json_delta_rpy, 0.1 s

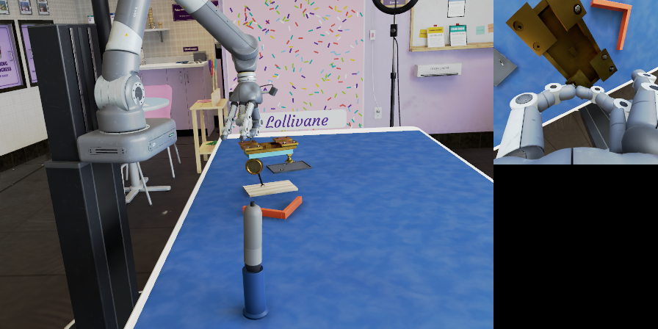R 402 176 172, 7 -25 -97, -22 -95 23, 0, tips 0 -12 158, 30 105 171, 0 9 160, -30 114 166. Base. Camera 780 -1210 504, -26 92 -28, 96 26 -6

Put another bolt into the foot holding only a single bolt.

{"arm": {"rotation": {"roll": -0.4, "pitch": -0.3, "yaw": 0.0}}}
